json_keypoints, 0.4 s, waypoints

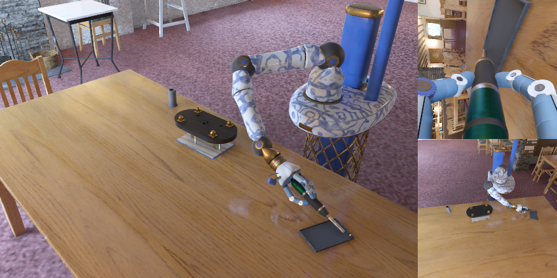R 458 230 62, 6 93 -37, -40 -32 -86, 21, tips 0 -25 145, 17 8 146, -11 6 146. Base. Camera 1393 694 933, -59 -60 -54, -72 70 0
{"arm": {"points": [451.0, 118.6, 106.5, 466.3, 236.4, 79.7, 449.8, 223.4, 44.5], "thumb": [0.0, -24.7, 144.9], "index": [16.6, 7.9, 145.8], "middle": [-11.1, 5.5, 146.1]}, "base": [0.0, 0.0, 0.000]}

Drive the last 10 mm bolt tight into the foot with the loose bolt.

{"arm": {"points": [460.5, 122.9, 115.3, 467.6, 240.8, 86.6, 452.2, 227.6, 54.3], "thumb": [-1.0, 8.4, 125.3], "index": [-14.2, -19.1, 115.8], "middle": [13.9, -13.6, 125.9]}, "base": [0.0, 0.1, 0.000]}
